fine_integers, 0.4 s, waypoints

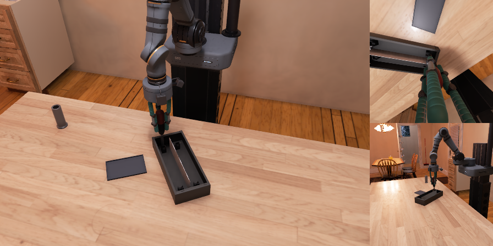R 471 -3 136, 1 1 -100, 0 -100 -1, 31. Base. Camera 1294 323 886, -74 -21 -64, -27 96 -1
47081,-285,13601,-31281,34,-214,3129,0,0,0

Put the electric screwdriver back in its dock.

47102,-338,18214,-31363,38,-218,0,1,20,1
